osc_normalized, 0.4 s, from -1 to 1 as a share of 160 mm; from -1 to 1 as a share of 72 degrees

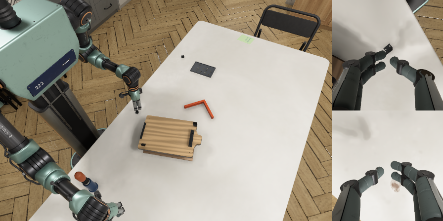R 534 -281 146, -6 10 -99, 46 89 6, 12, tips 0 -15 146, 12 14 146, -12 14 147. L 263 237 62, 0 -9 -100, -75 66 -6, 7, tips 0 13 144, 12 -11 146, -12 -11 146. Base. Camera 828 -267 1088, -32 45 -83, 85 52 -5

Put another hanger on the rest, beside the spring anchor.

[0.000, 0.000, 0.000, 0.000, 0.000, 0.000, 0.81, 0.000, 0.000, 0.000, 0.000, 0.000, 0.000, 0.000, 0.000, 0.000, -0.001, 0.000, -0.029, 0.000, 0.000, 0.000, 0.82, 0.000, 0.000, 0.000, 0.000, 0.000, 0.000, 0.000, 0.000, 0.000, 0.000, 0.000, 0.000]
